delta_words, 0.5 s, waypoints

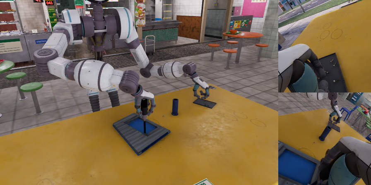R 15 539 909, -3 100 2, 76 1 65, 23, tips 22 30 153, 35 72 154, 7 76 153. L 457 668 1322, -5 99 -11, -86 2 51, 0, tips 24 -43 133, 27 -73 136, 9 -54 93. Base. Camera 1458, -1 42 91, 100 3 0

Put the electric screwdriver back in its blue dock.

R up 2 away 1 close 15t503532490i497487495m500484492 L right 0 close 1t500500501m500500500 B500500500
